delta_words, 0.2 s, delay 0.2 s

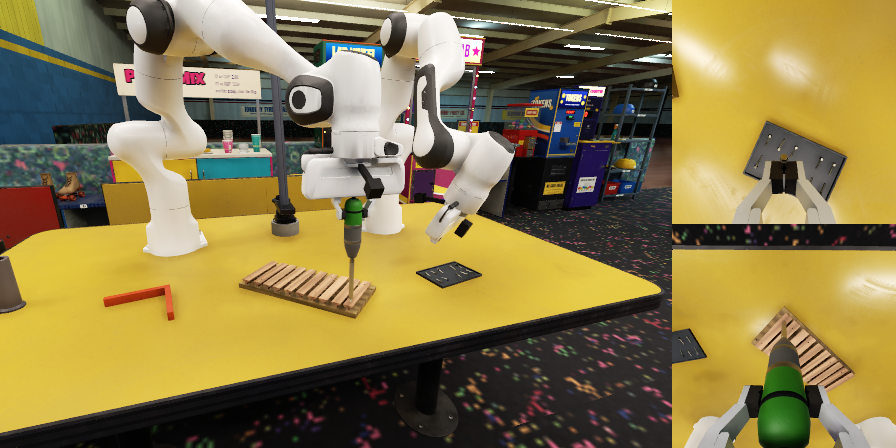R 36 176 633, 0 100 0, -95 0 -31, 36. L 269 296 822, -34 90 26, 60 0 80, 2. Camera 401, 0 30 95, 100 -1 0

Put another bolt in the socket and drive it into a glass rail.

R down 1 close 36 L left 34 up 12 near 15 tipaway 9 ccw 19 tipleft 20 close 2
